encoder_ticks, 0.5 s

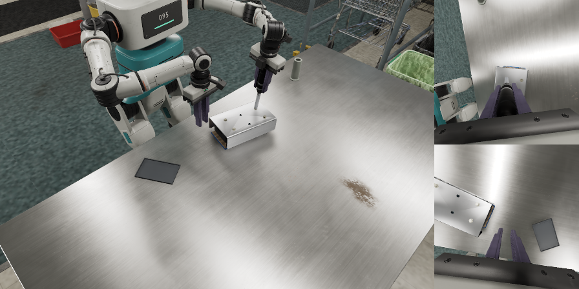R joints 82 33 -78 100 -95 99 -112, 458 -130 913, 0 0 -100, -4 -100 0, 22. L joints 86 16 -70 65 81 -114 132, 530 133 962, -14 8 -99, 99 -8 -15, 31. Torso joints 336. Base. Camera 1125 -832 1745, -46 54 -70, 76 65 1
2981,2422,1163,3186,963,3173,777,22,3023,2230,1248,2783,2969,753,3552,31,336,0,0,2048

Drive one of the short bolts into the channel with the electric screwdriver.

2981,2421,1163,3185,963,3173,776,22,3013,2234,1247,2787,2968,759,3553,14,336,0,0,2048
